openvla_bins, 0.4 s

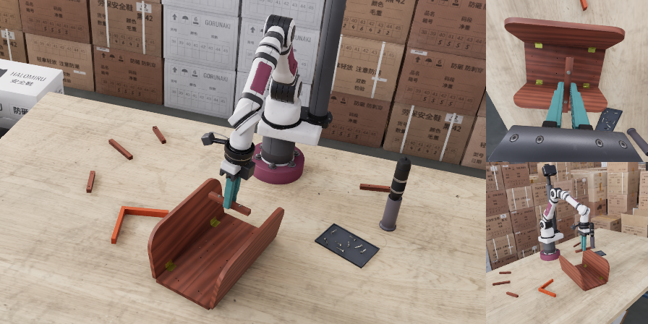R -32 94 1561, -15 77 62, 53 -47 70, 12. Camera 1195, 7 -80 -59

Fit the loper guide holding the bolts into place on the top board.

110 183 169 128 127 127 0
